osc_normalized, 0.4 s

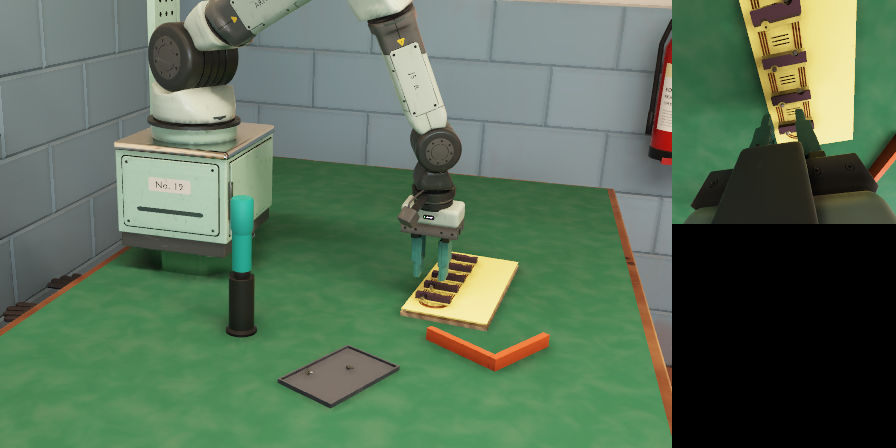R 440 -71 57, 2 13 -99, 99 -14 1, 32. Camera 577 -1385 552, -21 93 -31, 97 24 4

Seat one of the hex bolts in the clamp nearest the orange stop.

[-0.034, -0.288, -0.065, -0.003, -0.003, 0.014, 0.31]
